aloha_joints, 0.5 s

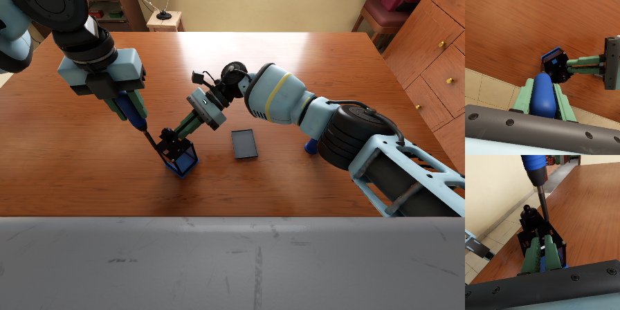R joints 94 -1 -80 48 -46 75 -92, 488 143 886, -53 75 -41, 82 58 1, 9. L joints 123 48 -86 113 98 -97 76, 455 214 1002, -1 0 -100, 17 -99 -1, 31. Torso joints 410. Base. Head 0 60. Camera 179 0 1299, 50 0 -87, 0 -100 0
[2.151, 0.838, -1.509, 1.980, 1.711, -1.684, 1.322, 0.28, 1.649, -0.011, -1.401, 0.829, -0.795, 1.316, -1.612, 0.08, 0.410, 0.000, 0.000, 0.000, 0.000, 1.048]

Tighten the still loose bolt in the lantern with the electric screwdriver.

[2.151, 0.839, -1.507, 1.979, 1.713, -1.687, 1.321, 0.00, 1.649, -0.010, -1.401, 0.831, -0.795, 1.315, -1.612, 0.09, 0.410, 0.000, 0.000, 0.000, -0.003, 1.045]
